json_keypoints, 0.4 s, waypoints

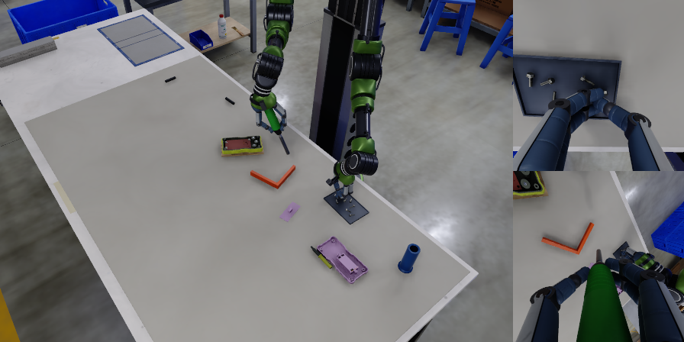R 483 226 1007, -22 37 -90, -76 52 40, 21, tips 0 -19 145, 12 18 146, -12 20 147. L 361 470 780, 0 0 -100, -9 -100 0, 0, tips 0 1 143, 12 -1 145, -12 -2 145. Base. Camera 1236 1101 1995, -42 -55 -73, -80 61 0
{"right": {"points": [509.8, 181.8, 1115.3, 498.5, 215.2, 998.8, 467.5, 236.5, 1015.1], "thumb": [0.0, -19.2, 145.1], "index": [11.5, 17.7, 146.0], "middle": [-11.5, 20.1, 146.9]}, "left": {"points": [360.8, 469.9, 899.6, 360.0, 460.2, 779.6, 361.7, 480.1, 779.6], "thumb": [0.0, 0.6, 142.9], "index": [11.5, -1.2, 144.8], "middle": [-11.5, -1.7, 144.8]}, "base": [0.0, 0.0, 0.000]}

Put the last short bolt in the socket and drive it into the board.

{"right": {"points": [509.6, 181.6, 1116.2, 492.7, 218.8, 1002.7, 472.9, 232.4, 1013.0], "thumb": [0.0, -8.6, 141.8], "index": [11.5, 13.1, 144.9], "middle": [-11.5, 8.2, 142.9]}, "left": {"points": [360.4, 470.2, 905.7, 359.5, 460.6, 785.7, 361.3, 480.5, 785.8], "thumb": [0.0, -20.5, 128.9], "index": [11.5, 15.8, 134.7], "middle": [-11.5, 16.3, 134.8]}, "base": [0.0, 0.1, 0.000]}
